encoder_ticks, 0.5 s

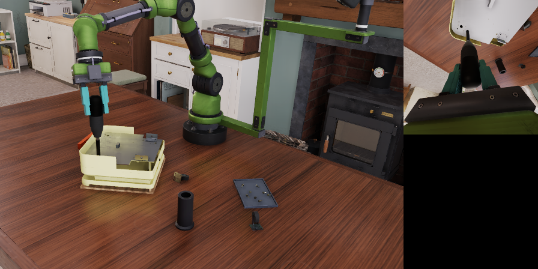R joints -4 26 -13 77 2 86 -107, 498 31 997, 14 32 -93, -92 39 -1, 37. Camera 1057 870 1362, -70 -59 -40, -66 75 5
2006,2345,1905,2928,2068,3030,833,37

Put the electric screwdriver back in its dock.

2131,2337,2088,2904,1975,3035,897,27
